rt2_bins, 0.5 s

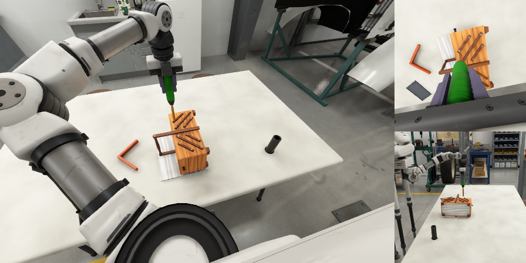R 757 -54 341, 0 0 -100, -2 -100 0, 32. Base. Head -16 49. Camera 245 -21 669, 63 -18 -76, -27 -96 0

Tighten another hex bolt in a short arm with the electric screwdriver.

0 133 133 127 128 128 128 202 128 128 128 128 128
